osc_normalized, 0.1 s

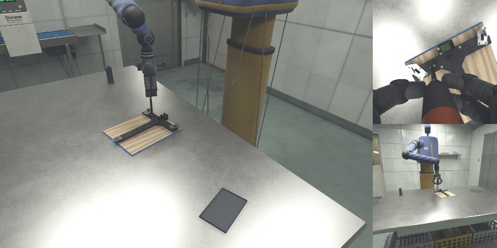R 587 60 137, 3 7 -100, 35 93 8, 20, tips 0 -23 158, 15 18 160, -15 21 160. Base. Camera 1057 1067 669, -47 -70 -54, -83 56 0

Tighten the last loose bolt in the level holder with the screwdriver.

[0.004, -0.004, -0.003, 0.000, 0.000, 0.000, 0.94, 0.000, 0.000, 0.000, 0.000, 0.000, 0.000, 0.000, 0.000, 0.000, 0.000, 0.000, 0.000]
